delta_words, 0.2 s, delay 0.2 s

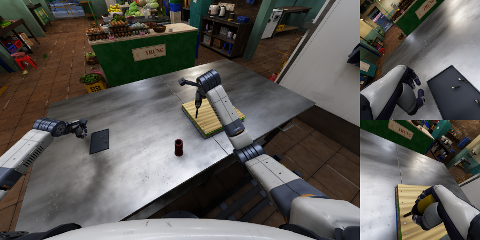R 100 428 516, -5 100 3, 17 -2 98, 27, tips 16 24 124, 24 65 125, 6 67 125, -10 43 56, -22 42 51. L -544 572 404, 0 100 0, 37 0 -93, 3, tips 18 -34 106, 18 -60 108, 6 -44 74, -10 -41 66, -22 -39 60. Base. Head 0 48. Camera 599, 0 74 67, 100 0 0

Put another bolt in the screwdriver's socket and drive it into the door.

R right 1 down 7 tipaway 0 close 15t502529489i498487496m500488495r500500500l501499501 L away 1 close 1t500499501i500500500m500500500r500500500l501500500 B500500500
